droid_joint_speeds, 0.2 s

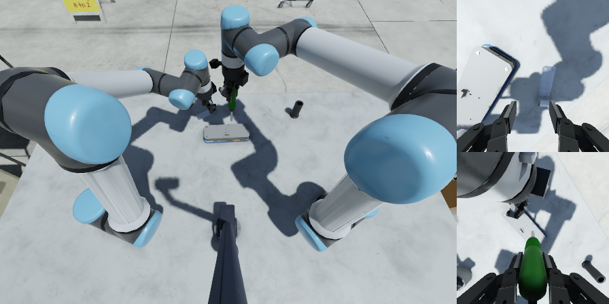R joints 31 8 95 104 90 -21, 461 -26 257, 1 1 -100, 78 -62 0, 31. L joints 23 16 112 136 91 -31, 528 84 110, 14 -5 -99, 80 59 8, 52. Camera -96 -1 845, 46 -1 -89, -2 -100 0

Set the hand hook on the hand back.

[0.00, 0.00, 0.00, 0.00, 0.00, 0.00, 0.75, -0.05, 0.58, -0.81, -0.64, -0.02, -0.34, 0.39]
